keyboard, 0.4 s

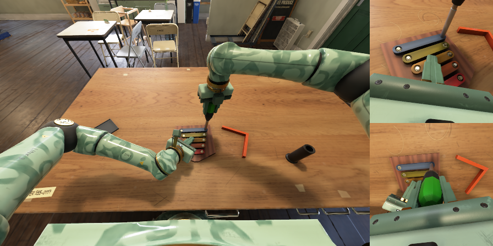R 104 375 348, -1 100 2, 98 0 19, 34. L 30 503 282, 49 50 72, 83 0 -56, 0. Base. Camera 542, 0 80 60, 100 0 0

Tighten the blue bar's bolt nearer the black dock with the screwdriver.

R> d1 f1 x34
